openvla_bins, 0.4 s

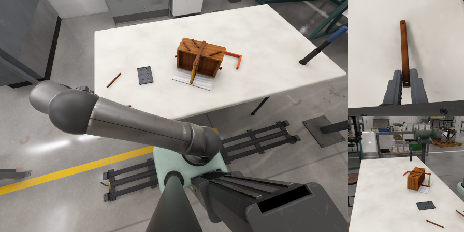R -377 -52 647, 51 22 83, 25 88 -39, 12. Base. Camera 626, 0 -40 -91

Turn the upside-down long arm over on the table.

133 113 98 110 60 158 24 128 128 128
